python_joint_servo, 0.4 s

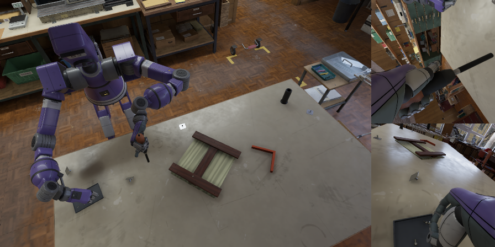R joints 77 33 -33 62 82 -81 -49, 579 -205 35, -19 10 -98, 49 87 -1, 0, tips 18 40 106, 20 52 108, 6 45 64, -10 43 57. L joints 109 52 -74 120 26 -59 -16, 626 148 311, 86 39 -33, -38 92 8, 0, tips 65 -96 78, 22 -31 75, 5 -27 67, -11 -26 63. Torso joints 382. Base. Camera 1136 154 1119, -58 19 -79, 37 93 -5
right.servo_j([1.342, 0.571, -0.582, 1.078, 1.425, -1.406, -0.856])
right.gripper.move(0.000)
right.move_thumb(0.018, 0.040, 0.106)
right.move_index(0.020, 0.052, 0.108)
right.move_middle(0.006, 0.045, 0.064)
right.move_ring(-0.010, 0.043, 0.057)
left.servo_j([1.907, 0.901, -1.295, 2.097, 0.462, -1.035, -0.279])
left.gripper.move(0.000)
left.move_thumb(0.065, -0.096, 0.078)
left.move_index(0.022, -0.031, 0.075)
left.move_middle(0.005, -0.027, 0.067)
left.move_ring(-0.011, -0.026, 0.063)
torso.move(0.382)
base.move(0.000, 0.000, 0.000)

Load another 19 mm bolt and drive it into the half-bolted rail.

right.servo_j([1.374, 0.580, -0.565, 1.268, 1.402, -1.454, -0.492])
right.move_thumb(0.018, 0.043, 0.104)
right.move_index(0.019, 0.049, 0.106)
right.move_middle(0.006, 0.045, 0.065)
left.servo_j([1.891, 0.924, -1.270, 2.081, 0.508, -0.961, -0.262])
left.move_thumb(0.065, -0.096, 0.079)
left.move_index(0.022, -0.031, 0.071)
left.move_middle(0.005, -0.029, 0.061)
left.move_ring(-0.011, -0.029, 0.058)
